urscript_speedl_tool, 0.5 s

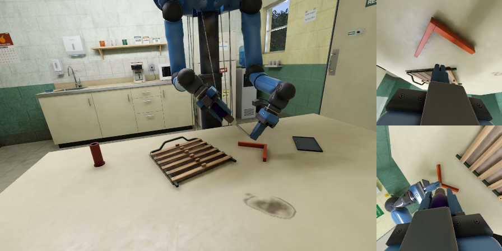R 136 221 725, 67 73 -17, -69 69 22, 38. L 266 332 731, -53 85 0, -1 -1 -100, 2. Base. Camera 412, -3 33 94, 100 8 0

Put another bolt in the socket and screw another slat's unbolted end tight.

speedl(in_tool([-0.001, 0.002, -0.001, -0.08, 0.00, 0.40]), a=5) # right
rq_move(175) # right
speedl(in_tool([-0.002, 0.000, 0.000, 0.00, 0.00, 0.00]), a=5) # left
rq_move(255) # left
set_base([0.000, 0.000, 0.000])
